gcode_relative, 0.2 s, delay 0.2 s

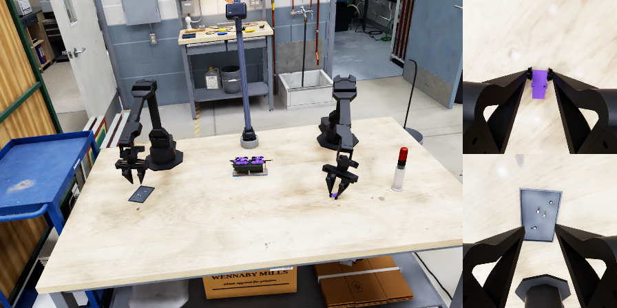R 357 -553 82, -1 0 -100, -25 -97 0, 40. L 529 306 26, 19 -22 -96, -78 -62 -1, 32. Camera 1719 -132 1003, -85 1 -52, 7 99 -9

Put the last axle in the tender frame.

T1 G91 G1 X-2.5 Y3.5 Z-2.3 A0.3 B0.2 C11.0 S37.7
T2 G91 G1 X-0.7 Y-3.0 Z11.7 A0.4 B-0.2 C-2.0 S30.3
